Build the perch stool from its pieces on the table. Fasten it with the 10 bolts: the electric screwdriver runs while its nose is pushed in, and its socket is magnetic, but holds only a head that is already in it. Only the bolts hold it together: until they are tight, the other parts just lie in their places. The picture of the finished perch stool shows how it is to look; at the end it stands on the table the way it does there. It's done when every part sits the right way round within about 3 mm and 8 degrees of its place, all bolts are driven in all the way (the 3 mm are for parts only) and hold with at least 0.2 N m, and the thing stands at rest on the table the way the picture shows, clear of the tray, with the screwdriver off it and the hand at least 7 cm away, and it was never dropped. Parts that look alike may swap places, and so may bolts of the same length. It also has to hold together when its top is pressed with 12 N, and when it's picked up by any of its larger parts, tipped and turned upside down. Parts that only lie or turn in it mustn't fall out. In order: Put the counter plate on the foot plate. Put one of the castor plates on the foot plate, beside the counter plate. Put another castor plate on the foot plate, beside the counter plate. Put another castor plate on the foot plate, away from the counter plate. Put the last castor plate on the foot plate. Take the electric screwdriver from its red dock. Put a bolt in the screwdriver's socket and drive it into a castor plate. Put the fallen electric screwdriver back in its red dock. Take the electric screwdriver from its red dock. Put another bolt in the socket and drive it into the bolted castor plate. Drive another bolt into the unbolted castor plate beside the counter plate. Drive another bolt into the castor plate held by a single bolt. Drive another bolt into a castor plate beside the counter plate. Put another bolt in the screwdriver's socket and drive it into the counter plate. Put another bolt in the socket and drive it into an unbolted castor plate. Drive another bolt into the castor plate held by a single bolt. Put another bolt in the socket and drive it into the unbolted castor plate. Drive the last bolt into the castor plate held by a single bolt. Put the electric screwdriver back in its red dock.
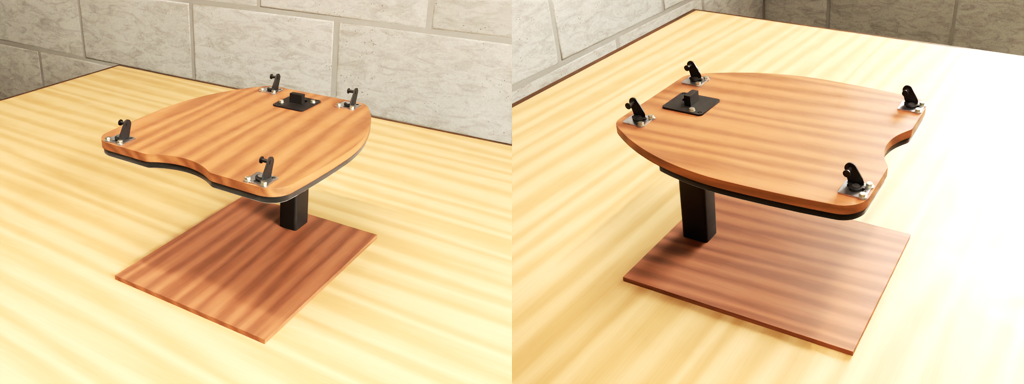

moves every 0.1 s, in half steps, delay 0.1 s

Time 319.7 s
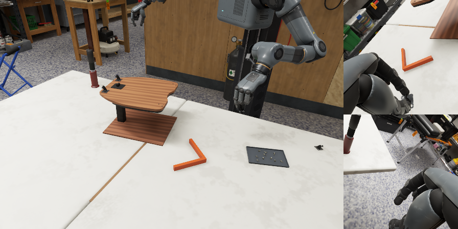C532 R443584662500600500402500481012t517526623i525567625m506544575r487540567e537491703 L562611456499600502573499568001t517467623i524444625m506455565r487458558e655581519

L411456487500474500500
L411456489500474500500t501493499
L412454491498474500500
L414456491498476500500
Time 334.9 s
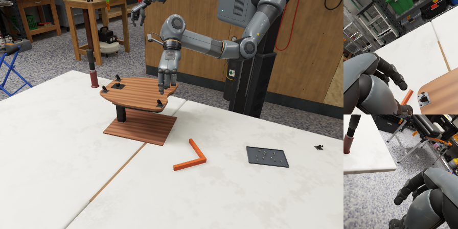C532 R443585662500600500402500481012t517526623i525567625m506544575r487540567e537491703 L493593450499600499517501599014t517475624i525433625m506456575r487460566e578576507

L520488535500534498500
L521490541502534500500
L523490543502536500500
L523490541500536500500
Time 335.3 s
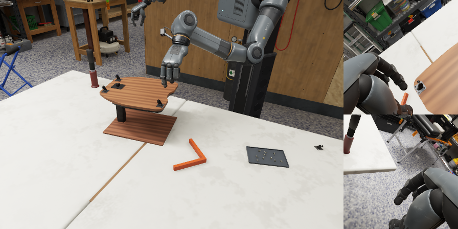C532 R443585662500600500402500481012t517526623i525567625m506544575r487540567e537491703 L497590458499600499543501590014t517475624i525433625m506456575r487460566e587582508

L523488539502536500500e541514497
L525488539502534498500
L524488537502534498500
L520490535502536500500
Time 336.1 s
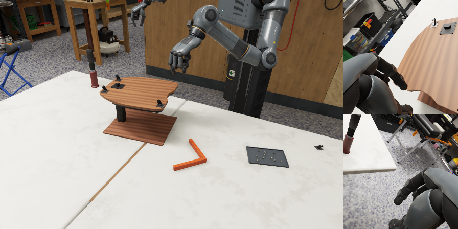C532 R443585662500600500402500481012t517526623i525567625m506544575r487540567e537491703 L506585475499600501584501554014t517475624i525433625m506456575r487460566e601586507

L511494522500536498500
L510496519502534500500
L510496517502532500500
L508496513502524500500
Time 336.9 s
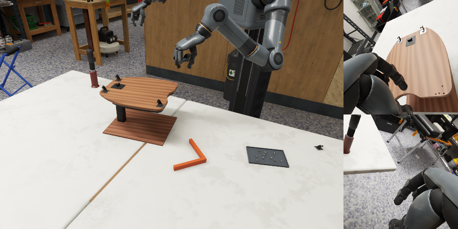C532 R443585662500600500402500481012t517526623i525567625m506544575r487540567e537491703 L510583481500600502598500520014t517475624i525433625m506456575r487460566e606585505

hold
B500500501
R499500494 L504500497 B500500509
R491500475500496500500 L518500486500496500500 B500500523
R482498447500490500500 L540500471500490500500 B500500541
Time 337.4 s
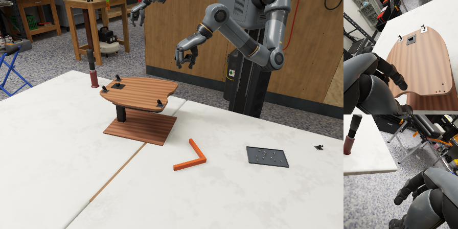C532 R440585656500600500403500477012t517526623i525567625m506544575r487540567e533492701 L515583478500600502597500524014t517475624i525433625m506456575r487460566e609585505

R481498427500488500500 L556502459500488500500 B500500555
R485498424502488500500 L559502461500488500500 B500500563
R494498439502490500500 L548502474500490500500 B500500567
R497498461500494500500 L532500488500494500500 B500500568
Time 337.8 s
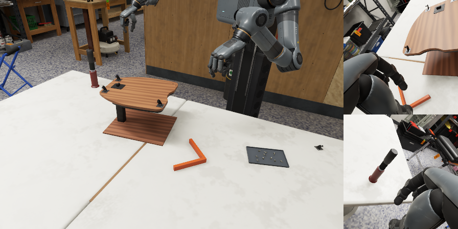C532 R432585609501600501413501451012t517526623i525567625m506544575r487540567e509501685 L552584457499600501587500549014t517475624i525433625m506456575r487460566e635586510

R500500486 L516498498 B500500564
R499500506 L498498504 B500500555
R499500528500504502500 L477498507500504500500 B500500544
R496500548500508500500 L456500511500508500500 B500500529
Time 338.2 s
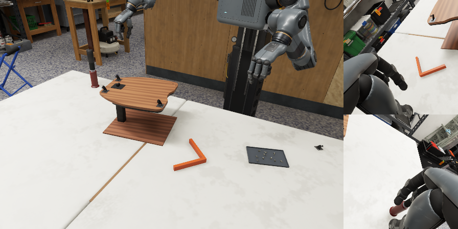C532 R434584579500600501422500437012t517526623i525567625m506544575r487540567e496500667 L578584451499600501577500564014t517475624i525433625m506456575r487460566e651586517

R492500567498510500500 L442500513500510500500 B500500513
R490502577498512500500 L434498516500512500500 B506500502
R492502567500512500500 L442496515498512500500 B519500498
R491502539 L459500505 B534500499
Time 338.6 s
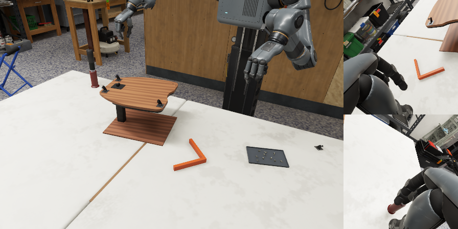C532 R431584589499600500419499442012t517526623i525567625m506544575r487540567e499492664 L567582452499600501581501559014t517475624i525433625m506456575r487460566e644585511

R491506509502502498500 L475508493502502498500 B545500500
B554500500
R499504494 B556500500
B554500500
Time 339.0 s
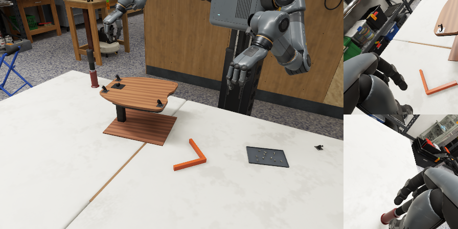C532 R416585572500600501418501443012t517526623i525567625m506544575r487540567e486490647 L550584433500600502582499558014t517475624i525433625m506456575r487460566e628585493

B546500499
R503498506 L503496506 B535500499
L503496504 B521500500
R505496505 L507496505
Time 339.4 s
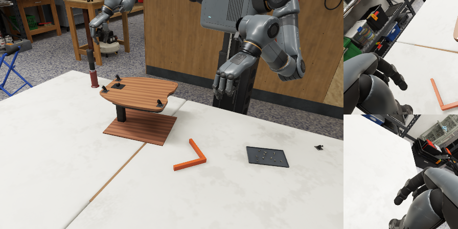C532 R405585560500600501418501443012t517526623i525567625m506544575r487540567e476490635 L539584421500600502582499558014t517475624i525433625m506456575r487460566e618585481

R505494505
hold
hold
hold
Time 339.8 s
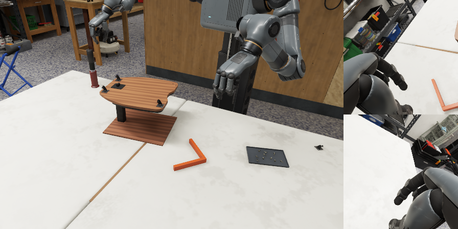C532 R406584561500600501418500443012t517526623i525567625m506544575r487540567e476490635 L540583422499600501582500558014t517475624i525433625m506456575r487460566e618585481

hold
hold
L502498502
hold
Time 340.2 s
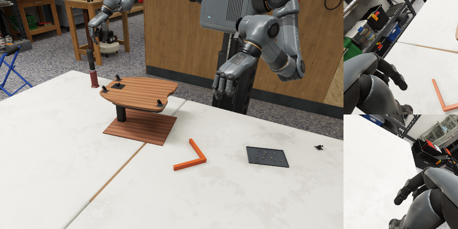C532 R406585560500600501418500443012t517526623i525567625m506544575r487540567e476490635 L540584421499600502582500558014t517475624i525433625m506456575r487460566e618585481

hold
hold
hold
hold
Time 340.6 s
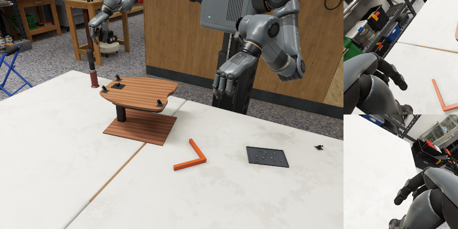C532 R406585560500600501418500443012t517526623i525567625m506544575r487540567e476490635 L540584421499600502582500558014t517475624i525433625m506456575r487460566e618585481

hold
hold
hold
hold
hold
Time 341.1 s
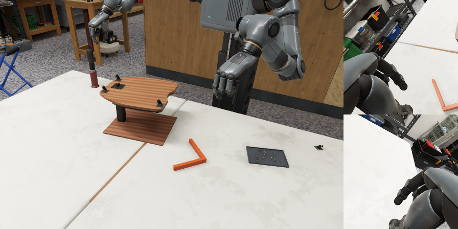C532 R406585560500600501418500443012t517526623i525567625m506544575r487540567e476490635 L540584421499600501582500558014t517475624i525433625m506456575r487460566e618585481

hold
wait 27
L506502499
L518504498
L535512496500502500500
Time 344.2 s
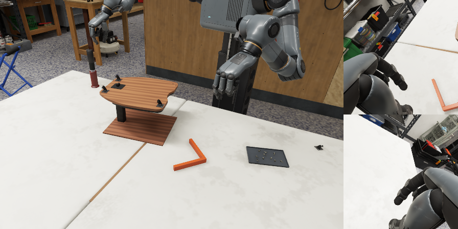C532 R406585560500600501418500443012t517526623i525567625m506544575r487540567e476490635 L541584421499600501582500558014t517475624i525433625m506456575r487460566e620585482

L551528494500504500500
L565544492500504500500
L572552491500504500500
L576556491500504500500
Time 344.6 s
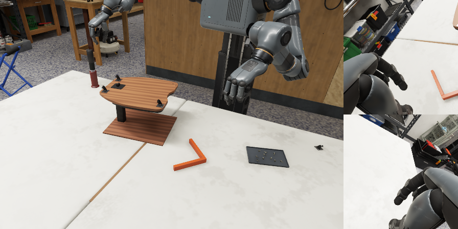C532 R406585560500600501418500443012t517526623i525567625m506544575r487540567e476490635 L553591420499600501583500556014t517475624i525433625m506456575r487460566e629587489

L578560492
L578562490500504500500
L580562488
L584564488500504500500
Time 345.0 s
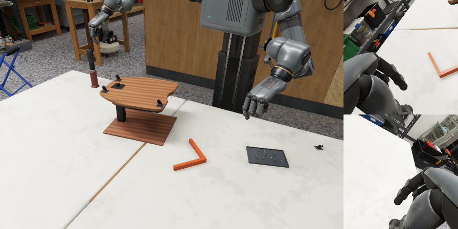C532 R406585560500600501418500443012t517526623i525567625m506544575r487540567e476490635 L570605417499600501585500553014t517475624i525433625m506456575r487460566e639588499

L584564492500504500500
L581562494500504498500
L583560498500504498500e524496533
L586556505500504500500
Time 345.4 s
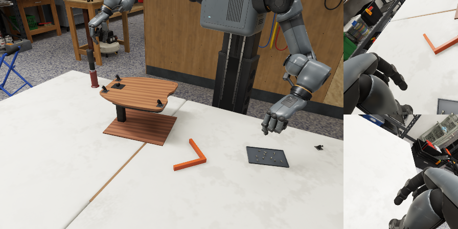C532 R406584560500600501418500443012t517526623i525567625m506544575r487540567e476490635 L589619416499600501586500551014t517475624i525433625m506456575r487460566e646587507

L589546513
L590536519500504500500
L592528526
L593526528500504498500
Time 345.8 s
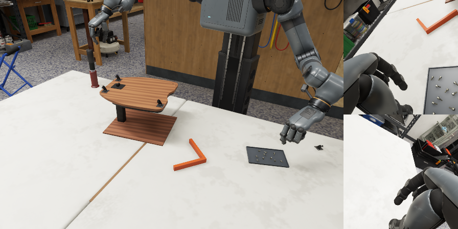C532 R406585560500600501418500443012t517526623i525567625m506544575r487540567e476490635 L608628419499600501588500548014t517475624i525433625m506456575r487460566e653584515

L591522529
L591520529500504500500
L593522530502504500500e519488529
L589522529502504500500
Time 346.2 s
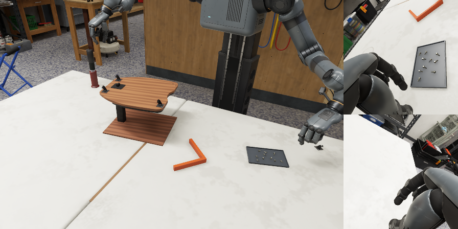C532 R406585560500600501418500443012t517526623i525567625m506544575r487540567e476490635 L629633425499600501589500546014t517475624i525433625m506456575r487460566e659581523

L583520528500504500500
L575516528500504500500
L564516524
L554514519500504498500
